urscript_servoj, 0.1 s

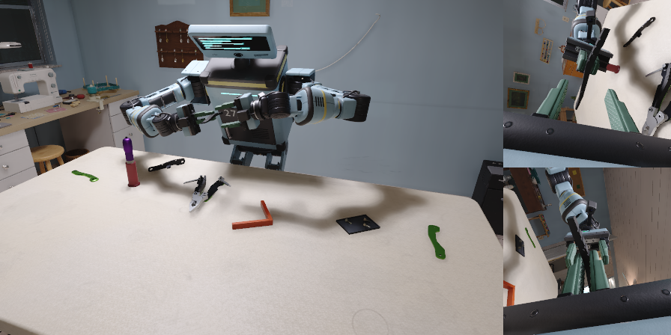R joints 100 41 -77 107 9 28 -20, 489 18 296, 0 97 25, 0 -25 97, 10. L joints 120 52 -83 104 -29 43 -146, 513 71 304, 0 -97 -26, -11 26 -96, 55. Torso joints 353. Base. Camera 1523 535 601, -86 -30 -40, -33 94 0
servoj([1.7389, 0.7130, -1.3394, 1.8756, 0.1588, 0.4811, -0.3534]) # right
rq_move(233) # right
servoj([2.0943, 0.9036, -1.4484, 1.8174, -0.5076, 0.7503, -2.5566]) # left
rq_move(127) # left
set_torso([0.353])
set_base([0.000, 0.000, 0.0000])

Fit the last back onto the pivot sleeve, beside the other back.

servoj([1.7379, 0.7126, -1.3382, 1.8758, 0.1595, 0.4810, -0.3542]) # right
rq_move(255) # right
rq_move(150) # left
set_base([0.000, 0.000, 0.0001])
